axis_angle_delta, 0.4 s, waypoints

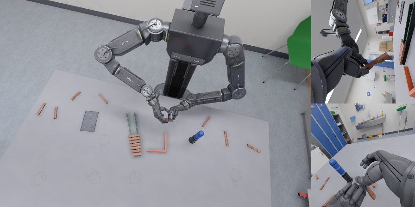R 451 -25 235, -6 84 -53, 100 3 -5, 33, tips 13 17 104, 20 62 105, 5 62 105, -8 34 55, -18 33 50. L 440 -5 161, 95 -13 -29, -8 78 -62, 4, tips 13 -29 105, 22 -45 106, 5 -47 105, -8 -36 47, -18 -35 43. Base. Camera 781 -70 1137, -40 -5 -92, -24 97 5

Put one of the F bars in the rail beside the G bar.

right position: -1.5 -5.1 -8.3; rotation: -0.38 0.79 -0.48 16.4; gripper: 3.2; thumb: 0.0 0.0 0.0; index: 0.0 -0.1 0.0; middle: 0.0 -0.1 0.0; ring: 0.0 -0.1 -0.1; little: 0.1 0.0 0.0
left position: 0.0 0.0 0.0; gripper: 0.0; thumb: 0.2 -1.5 -0.5; index: -0.2 0.8 -0.2; middle: -0.1 0.7 -0.3; ring: 0.0 0.0 0.0; little: 0.0 0.0 0.0
base: 0.0 0.0 0.1
